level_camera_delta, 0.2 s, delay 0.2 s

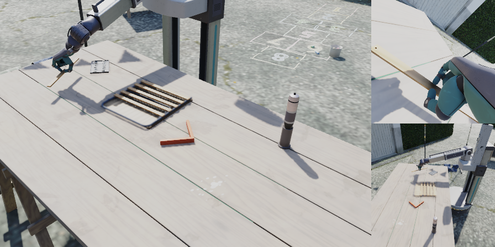R -577 787 1590, 0 100 1, -97 0 24, 0, tips 18 34 104, 19 61 104, 7 32 71, -8 29 65, -17 31 58. Base. Camera 853, 1 56 83, 100 -1 0

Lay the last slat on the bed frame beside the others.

R579497444500471497500t500504497i501494497m500500501r500499499l501500501 B500500500
